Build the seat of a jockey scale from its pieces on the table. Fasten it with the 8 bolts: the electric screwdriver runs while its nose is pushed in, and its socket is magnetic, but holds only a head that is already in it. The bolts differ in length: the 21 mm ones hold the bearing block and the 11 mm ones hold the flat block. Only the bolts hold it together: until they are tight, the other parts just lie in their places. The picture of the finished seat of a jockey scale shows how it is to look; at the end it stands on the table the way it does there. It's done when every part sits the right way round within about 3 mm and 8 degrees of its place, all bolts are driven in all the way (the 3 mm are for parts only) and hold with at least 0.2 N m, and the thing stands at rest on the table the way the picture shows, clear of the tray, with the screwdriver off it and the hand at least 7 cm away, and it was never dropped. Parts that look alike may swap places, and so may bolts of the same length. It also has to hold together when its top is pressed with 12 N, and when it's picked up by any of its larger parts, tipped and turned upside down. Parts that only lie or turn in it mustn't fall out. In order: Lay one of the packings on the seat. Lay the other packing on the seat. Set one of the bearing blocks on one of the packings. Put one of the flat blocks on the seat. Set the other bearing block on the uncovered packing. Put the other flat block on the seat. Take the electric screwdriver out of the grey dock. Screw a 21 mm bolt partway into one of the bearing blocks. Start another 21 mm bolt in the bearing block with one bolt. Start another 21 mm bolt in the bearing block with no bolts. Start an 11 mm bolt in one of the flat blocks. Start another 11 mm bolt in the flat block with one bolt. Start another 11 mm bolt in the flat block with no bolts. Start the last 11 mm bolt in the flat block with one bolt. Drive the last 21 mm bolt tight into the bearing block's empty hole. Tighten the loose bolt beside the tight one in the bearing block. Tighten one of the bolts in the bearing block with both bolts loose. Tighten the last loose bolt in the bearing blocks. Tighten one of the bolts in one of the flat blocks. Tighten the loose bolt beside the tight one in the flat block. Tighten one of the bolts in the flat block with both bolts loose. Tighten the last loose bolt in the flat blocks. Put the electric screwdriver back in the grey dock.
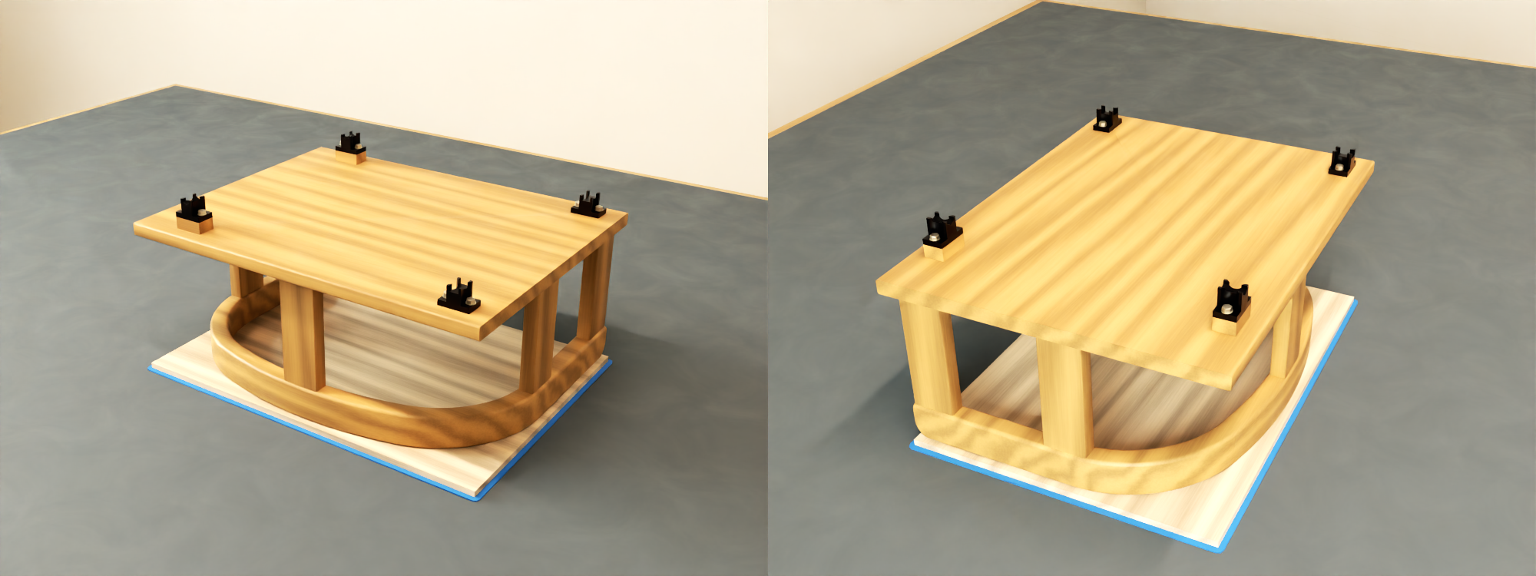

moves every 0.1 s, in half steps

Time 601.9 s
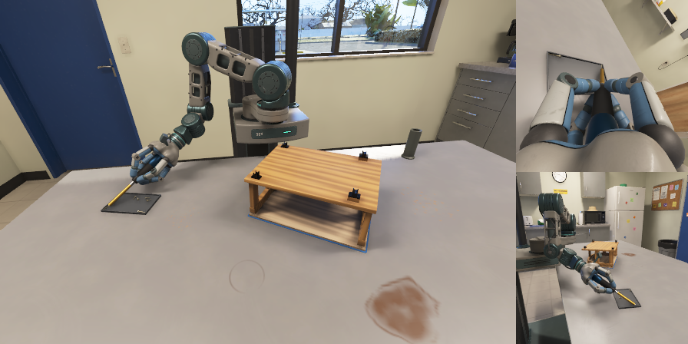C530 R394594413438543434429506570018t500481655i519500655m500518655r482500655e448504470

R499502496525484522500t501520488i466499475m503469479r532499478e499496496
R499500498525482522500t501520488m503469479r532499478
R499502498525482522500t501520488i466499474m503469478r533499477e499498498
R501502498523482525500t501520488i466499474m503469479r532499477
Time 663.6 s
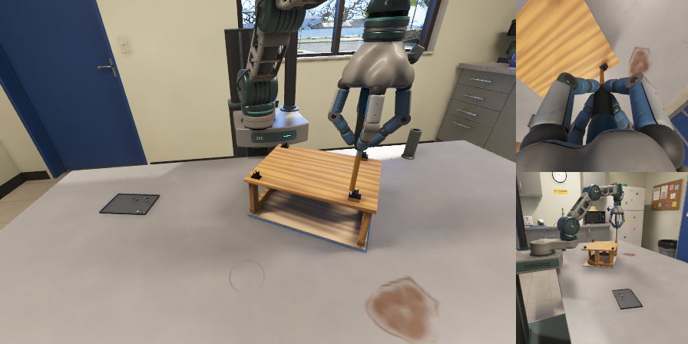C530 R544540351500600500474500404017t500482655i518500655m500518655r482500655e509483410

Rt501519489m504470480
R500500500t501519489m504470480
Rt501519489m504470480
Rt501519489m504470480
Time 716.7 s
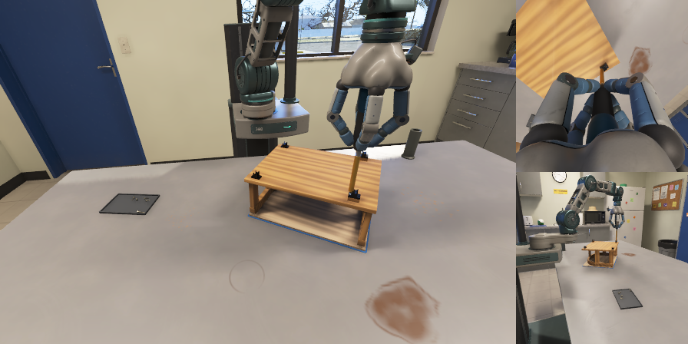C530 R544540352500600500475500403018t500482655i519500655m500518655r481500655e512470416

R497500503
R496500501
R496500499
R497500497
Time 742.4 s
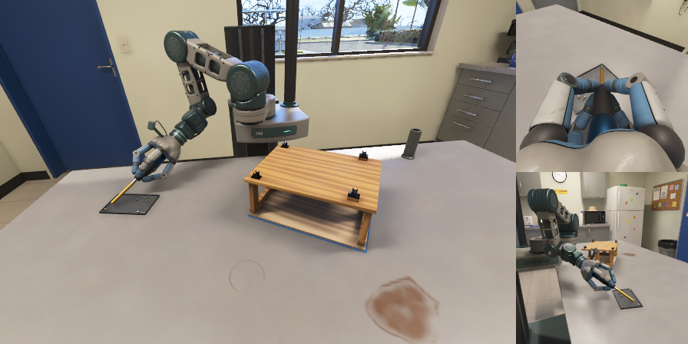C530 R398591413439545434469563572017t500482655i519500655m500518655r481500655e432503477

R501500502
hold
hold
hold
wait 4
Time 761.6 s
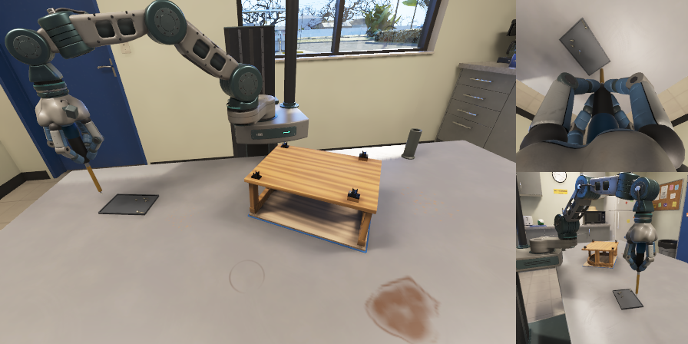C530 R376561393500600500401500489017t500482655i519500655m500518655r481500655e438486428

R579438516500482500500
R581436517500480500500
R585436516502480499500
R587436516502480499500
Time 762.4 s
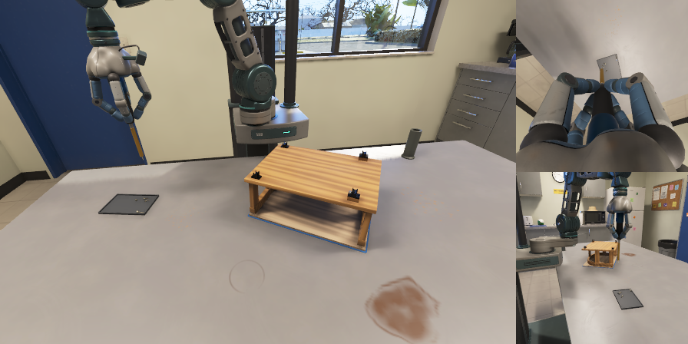C530 R413537400499600500409499460017t500482655i519500655m500518655r481500655e474467439

R601486522501476498500
R603494522501476498500i468499477
R605496521502476499500i468499477e592490533
R607496521502474499500i468499477
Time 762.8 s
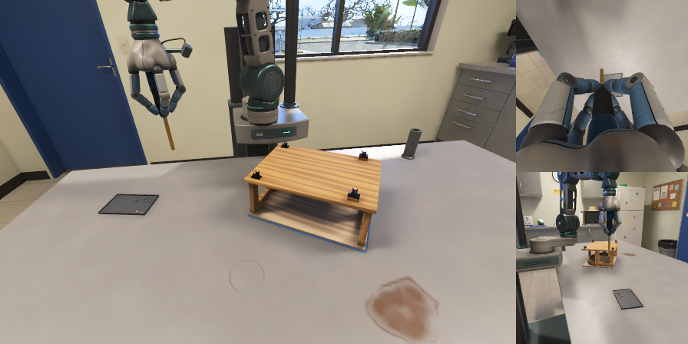C530 R435536404499600500417499444017t500482655i519500655m500518655r482500655e494463447

R607494521501474498500i468499477
R601496520501476498500i468499477
R601498520502476499500i468499477
R603498522502476499500i468499477r535499474
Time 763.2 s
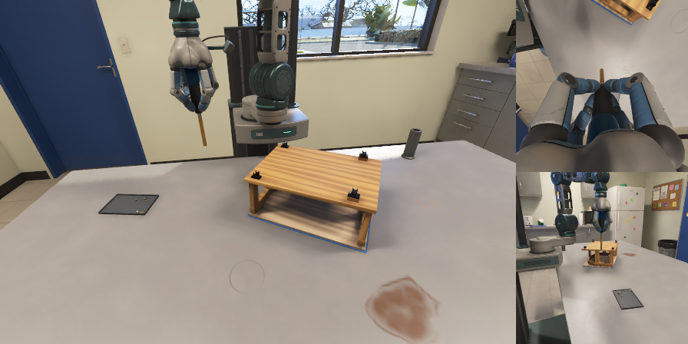C530 R458535409499600500429499429017t500482655i519500655m500518655r482500655e512463457

R603498522501474498500i468499477r535499474
R601498522501474498500i468499477r535499474
R601496522500476500500i468499477r535499474
R604496525500476500500i468499477r535499474
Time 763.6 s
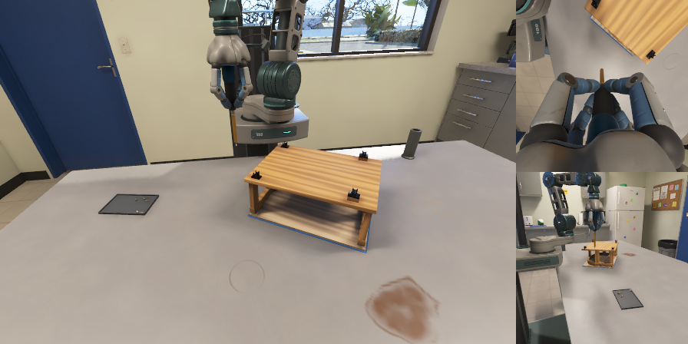C530 R480535413499600500444499417017t500482655i519500655m500518655r482500655e525465470

R604498525501476498500i468499477m501468478r535499474
R602500524501476498500i468499477m501468478r535499474
R599502521499476498500i468499477m501468478r535499474
R581506517500480500500i468499477m501468478r535499474
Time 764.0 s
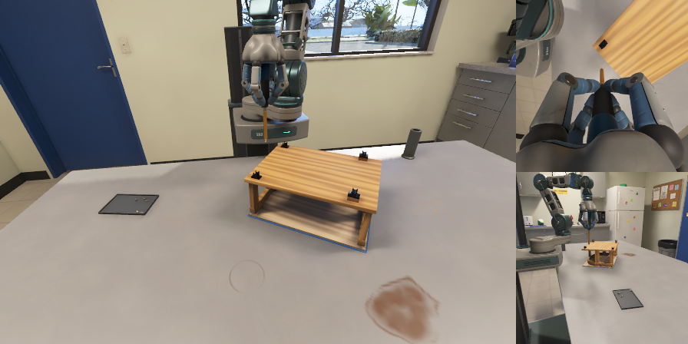C530 R503535418499600499460499408017t500482655i519500655m500518655r482500655e531469485

R559508513502486499500i468499477m501468478r535499474
R533506506501492498500i468499477m501468478r535499474
R513504503499496498500i468499477m501468478r535499474
Ri468499477m501468478r535499474
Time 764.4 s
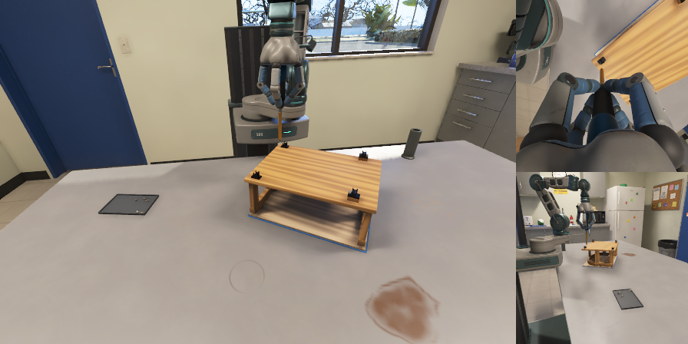C530 R511537420499600500467500406017t500482655i519500655m500518655r482500655e531469490

Ri468499477m501468478r535499474
Ri468499477m501468478r535499474
Ri468499477m501468478r535499474
Ri468499477m501468478r535499474
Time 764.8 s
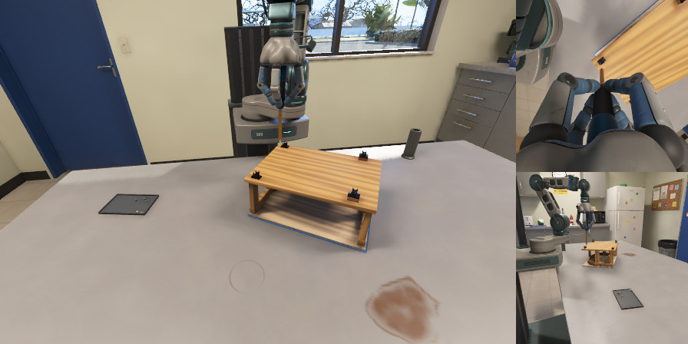C530 R511537420499600500467500406017t500482655i519500655m500518655r482500655e531469490

Ri468499477m501468478r535499474
Ri468499477m501468478r535499474
Ri468499477m501468478r535499474
Ri468499477m501468478r535499474
Ri468499477m501468478r535499474
Ri468499477m501468478r535499474
Ri468499477m501468478r535499474
Ri468499477m501468478r535499474
Ri468499477m501468478r535499474
Ri468499477m501468478r535499474
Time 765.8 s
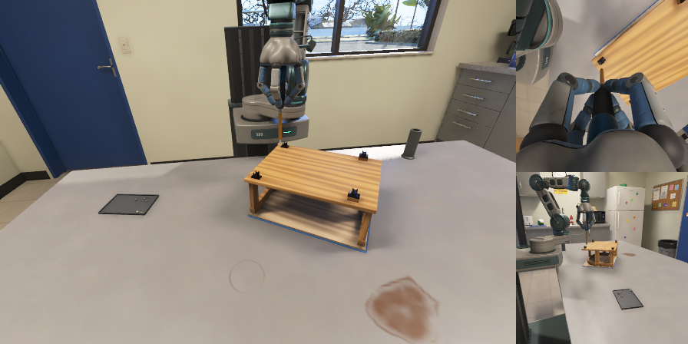C530 R511537420499600500467500406017t500482655i519500655m500518655r482500655e531469490

Ri468499477m501468478r535499474
Ri468499477m501468478r535499474
Ri468499477m501468478r535499474
Ri468499477m501468478r535499474
Ri468499477m501468478r535499474
Ri468499477m501468478r535499474
Ri468499477m501468478r535499474
Ri468499477m501468478r535499474
Ri468499477m501468478r535499474
Ri468499477m501468478r535499474
Ri468499477m501468478r535499474
Ri468499477m501468478r535499474
Ri468499477m501468478r535499474
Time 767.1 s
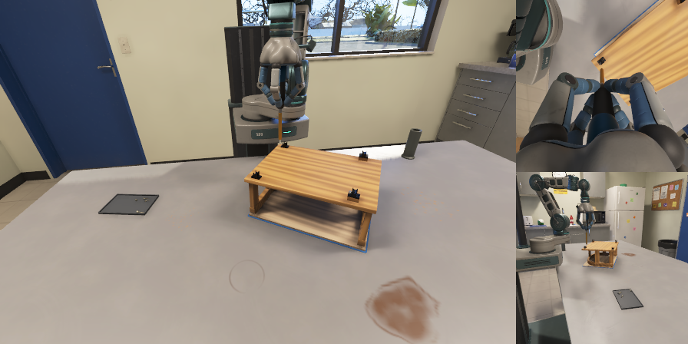C530 R511537420499600500467500406017t500482655i519500655m500518655r482500655e531469490

Ri468499477m501468478r535499474
Ri468499477m501468478r535499474
Ri468499477m501468478r535499474
Ri468499477m501468478r535499474
Ri468499477m501468478r535499474
Ri468499477m501468478r535499474
Ri468499477m501468478r535499474
Ri468499477m501468478r535499474
Ri468499477m501468478r535499474
Ri468499477m501468478r535499474
Ri468499477m501468478r535499474
Ri468499477m501468478r535499474
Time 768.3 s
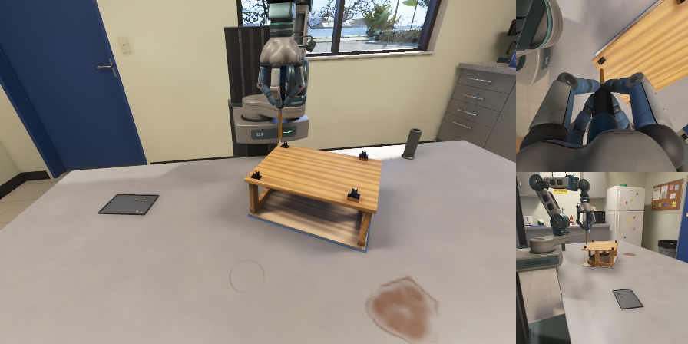C530 R511537420499600500467500406017t500482655i519500655m500518655r482500655e531469490

Ri468499477m501468478r535499474
Ri468499477m501468478r535499474
Ri468499477m501468478r535499474
Ri468499477m501468478r535499474
Ri468499477m501468478r535499474
Ri468499477m501468478r535499474
Ri468499477m501468478r535499474
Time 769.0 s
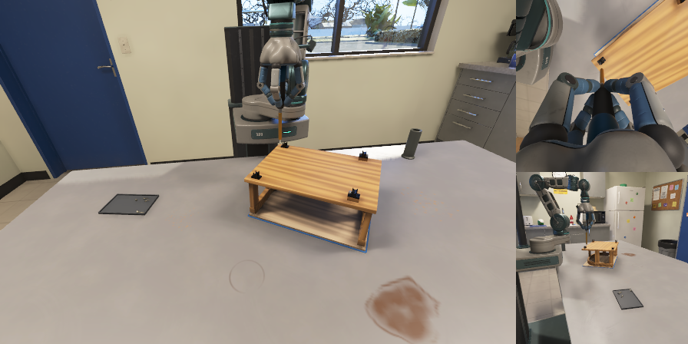C530 R511537420499600500467500406017t500482655i519500655m500518655r482500655e531469490

Ri468499477m501468478r535499474
Ri468499477m501468478r535499474
Ri468499477m501468478r535499474
Ri468499477m501468478r535499474
Ri468499477m501468478r535499474
Ri468499477m501468478r535499474
Ri468499477m501468478r535499474
Ri468499477m501468478r535499474
Ri468499477m501468478r535499474
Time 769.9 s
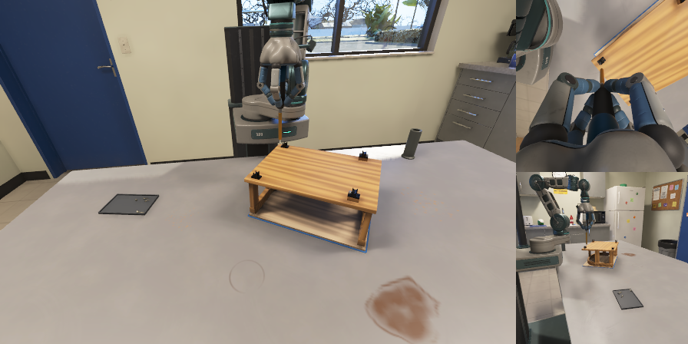C530 R511537420499600500467500406017t500482655i519500655m500518655r482500655e531469490

R501498502i468499477m501468478r535499474
R502498506i468499477m501468478r535499474
R505498509i468499477m501468478r535499474e510500508
R508498514i468499477m501468478r535499474
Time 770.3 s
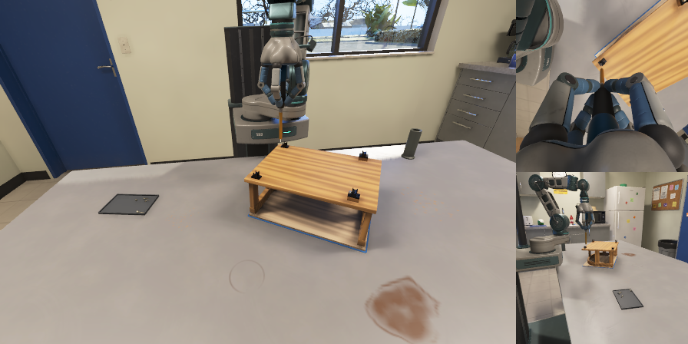C530 R512537422500600500467500406017t500482655i519500655m500518655r482500655e532469491

R511498516i468499477m501468478r535499474
R507502511i468499477m501468478r535499474
R504508505i468499477m501468478r535499474
R501512502i468499477m501468478r535499474
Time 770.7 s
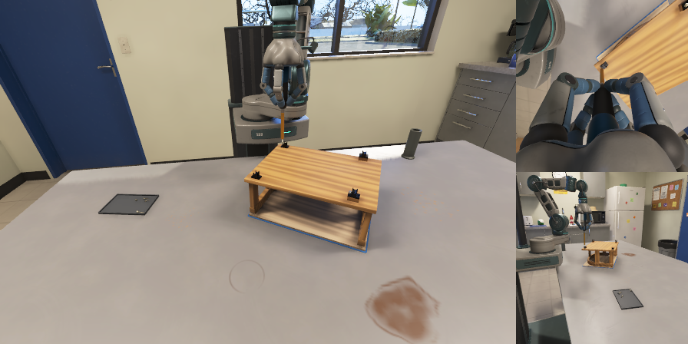C530 R514539424499600500467500406017t500482655i519500655m500518655r482500655e533470493

R500512500i468499477m501468478r535499474
R499508498i468499477m501468478r535499474
R500506500i468499477m501468478r535499474
Ri468499477m501468478r535499474
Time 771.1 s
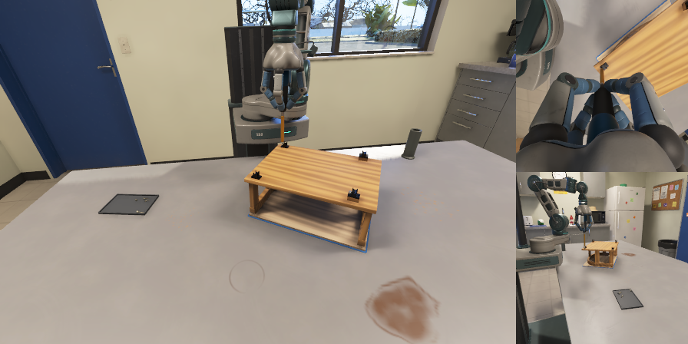C530 R514541424499600500467500406017t500482655i519500655m500518655r482500655e533470493

Ri468499477m501468478r535499474
Ri468499477m501468478r535499474
Ri468499477m501468478r535499474
Ri468499477m501468478r535499474
R499498498i468499477m501468478r535499474
R499500498i468499477m501468478r535499474
R499500498i468499477m501468478r535499474
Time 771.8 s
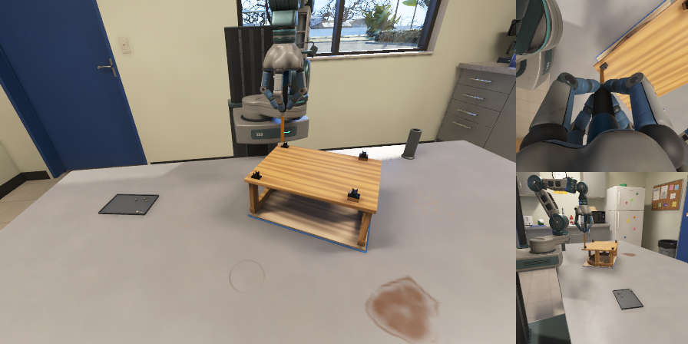C530 R513541423499600500467500406017t500482655i519500655m500518655r482500655e533470493

R500500500i468499477m501468478r535499474
R500502500i468499477m501468478r535499474
Ri468499477m501468478r535499474
R500502500i468499477m501468478r535499474
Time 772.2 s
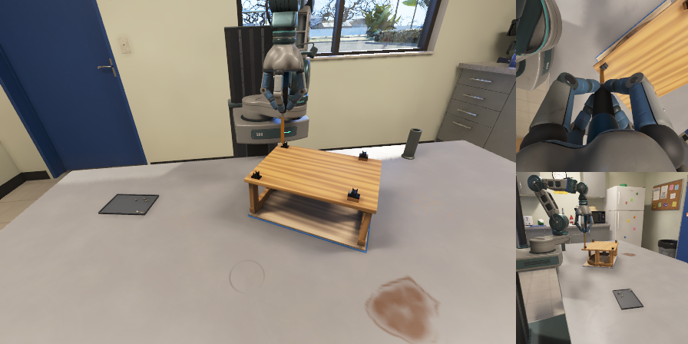C530 R514542423499600500467500406017t500482655i519500655m500518655r482500655e533470493

R500502500i468499477m501468478r535499474
R500502500i468499477m501468478r535499474
R501502502i468499477m501468478r535499474
R501502502i468499477m501468478r535499474
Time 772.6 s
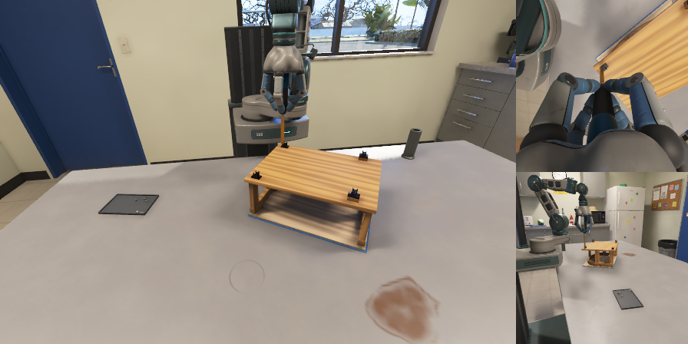C530 R514542423499600500467500406017t500482655i519500655m500518655r482500655e533470493

R500502500i468499477m501468478r535499474
Ri468499477m501468478r535499474
Ri468499477m501468478r535499474
Ri468499477m501468478r535499474
Ri468499477m501468478r535499474
Ri468499477m501468478r535499474
Ri468499477m501468478r535499474
Ri468499477m501468478r535499474
Ri468499477m501468478r535499474
R500500500i468499477m501468478r535499474
R501500502i468499477m501468478r535499474
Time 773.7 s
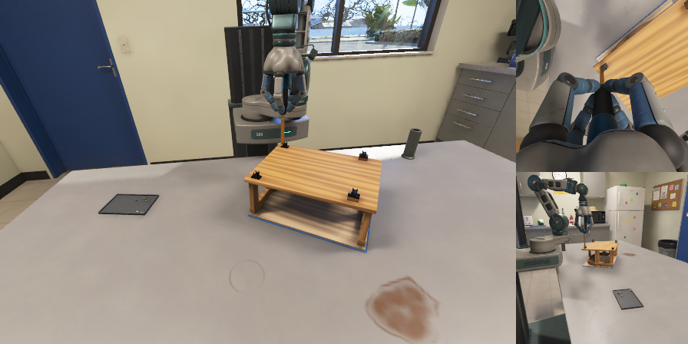C530 R514543423499600500467500406017t500482655i519500655m500518655r482500655e533470492

Ri468499477m501468478r535499474
Ri468499477m501468478r535499474
Ri468499477m501468478r535499474
Ri468499477m501468478r535499474
Ri468499477m501468478r535499474
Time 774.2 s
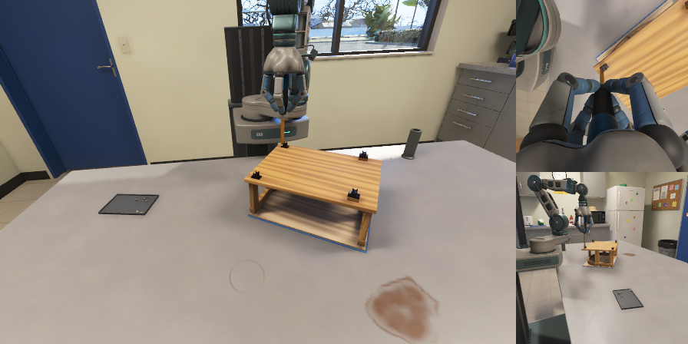C530 R514543423499600500467499406017t500482655i519500655m500518655r481500655e533470493

R498500501i468499477m501468478r535499474
Ri468499477m501468478r535499474
R500502500i468499477m501468478r535499474
Ri468499477m501468478r535499474
Ri468499477m501468478r535499474
Ri468499477m501468478r535499474
Ri468499477m501468478r535499474
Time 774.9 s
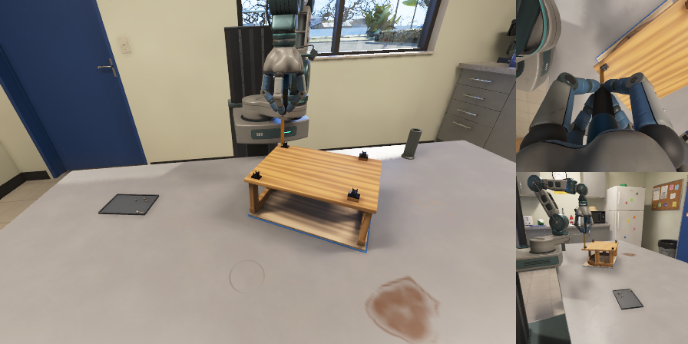C530 R514543423499600500467499406017t500482655i519500655m500518655r482500655e533470493

Ri468499477m501468478r535499474
R499500498i468499477m501468478r535499474
Ri468499477m501468478r535499474
R502500499i468499477m501468478r535499474
R501500502i468499477m501468478r535499474
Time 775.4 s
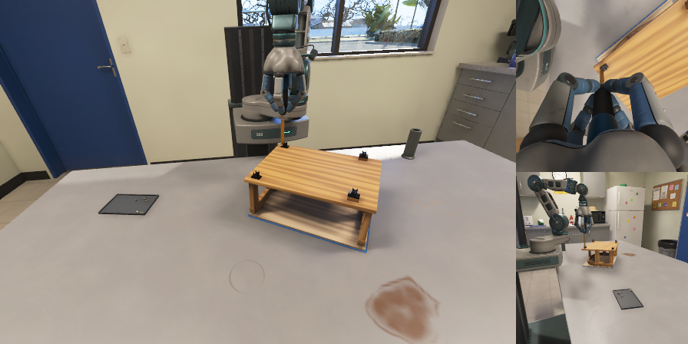C530 R514543423499600500467500406017t500482655i519500655m500518655r481500655e533470492

Ri468499477m501468478r535499474
R499500502i468499477m501468478r535499474
R498500501i468499477m501468478r535499474
R498500499i468499477m501468478r535499474
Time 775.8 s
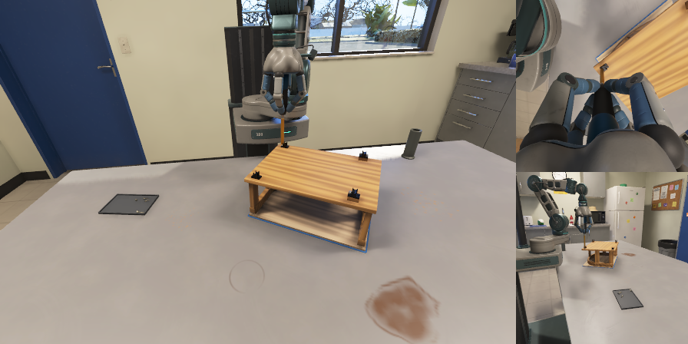C530 R514543424499600499467499406017t500482655i519500655m500518655r482500655e533470493

Ri468499477m501468478r535499474
R499500496i468499477m501468478r535499474
R501500496i468499477m501468478r535499474
R503498497i468499477m501468478r535499474
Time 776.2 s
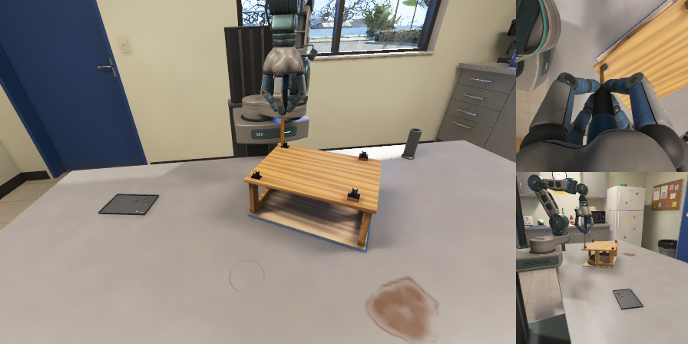C530 R514543423500600500467500406017t500482655i519500655m500518655r481500655e533470492

R502500501i468499477m501468478r535499474
R501500504i468499477m501468478r535499474
R499500504i468499477m501468478r535499474
R497498503i468499477m501468478r535499474
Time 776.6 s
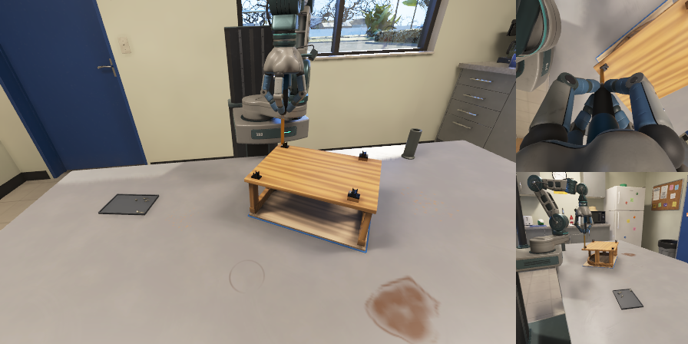C530 R514543424499600500467499406017t500482655i519500655m500518655r482500655e533470493

R496498501i468499477m501468478r535499474
R496500499i468499477m501468478r535499474
R497500497i468499477m501468478r535499474
R499500496i468499477m501468478r535499474
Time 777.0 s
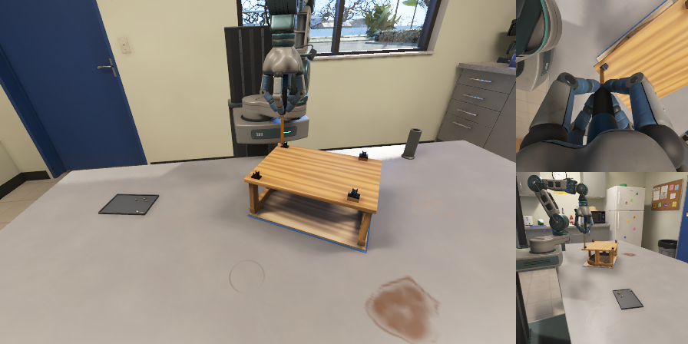C530 R513543423500600500467500406017t500482655i519500655m500518655r482500655e534470492

R503500495i468499477m501468478r535499474
R504500499i468499477m501468478r535499474
R502500501i468499477m501468478r535499474
R499502502i468499477m501468478r535499474
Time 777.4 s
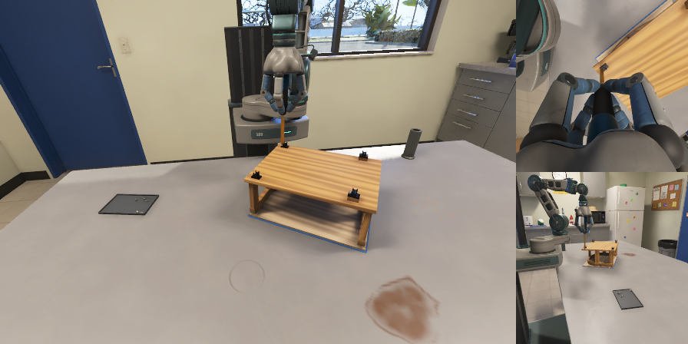C530 R514543423499600500467500406017t500482655i519500655m500518655r482500655e533470492

Ri468499477m501468478r535499474
R498502501i468499477m501468478r535499474
Ri468499477m501468478r535499474
Ri468498477m501468478r535499474
Ri468498477m501468478r535499474
Ri468498477m501468478r535499474
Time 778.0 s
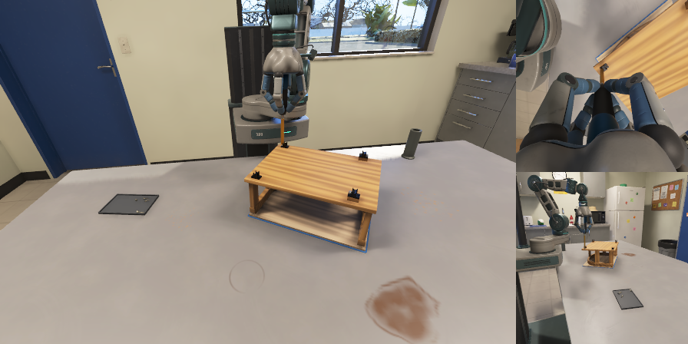C530 R513543423500600500467500406017t500482655i519500655m500518655r482500655e533470492

R498504501i468498477m501468478r535499474
R498506501i468498477m501468478r535499474
R500508500i468498477m501468478r535499474
R500508500i468498477m501468478r535499474
